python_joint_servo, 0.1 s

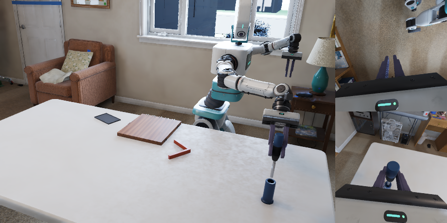R joints 100 80 -97 54 -133 70 66, 400 -883 226, 6 -74 -67, -100 -8 0, 32. L joints 85 66 -61 114 -82 113 -40, 389 320 235, 0 0 -100, -100 -1 0, 16. Torso joints 310. Base. Camera 393 -1933 767, -35 86 -37, 92 39 3
right.servo_j([1.738, 1.391, -1.694, 0.940, -2.317, 1.221, 1.152])
right.gripper.move(0.032)
left.servo_j([1.480, 1.144, -1.058, 1.984, -1.427, 1.978, -0.705])
left.gripper.move(0.016)
torso.move(0.310)
base.move(0.000, 0.000, 0.000)

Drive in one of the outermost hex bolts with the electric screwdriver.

right.servo_j([1.748, 1.383, -1.685, 0.931, -2.326, 1.231, 1.140])
right.gripper.move(0.016)
left.servo_j([1.480, 1.146, -1.057, 1.985, -1.426, 1.977, -0.705])
